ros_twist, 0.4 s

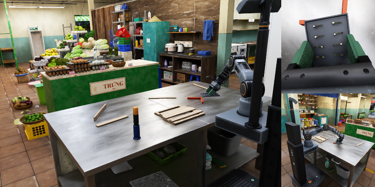R 587 -239 837, 34 54 -77, 85 -52 0, 72. Base. Camera -688 1337 1415, 80 -53 -28, -56 -83 -4

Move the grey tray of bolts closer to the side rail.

twist: {linear: {x: -0.087, y: 0.082, z: 0.007}, angular: {x: 0.00, y: 0.00, z: 0.61}}
gripper: {position: 0.077}
cmd_vel: {linear: {x: 0.000, y: 0.000}, angular: {z: 0.000}}
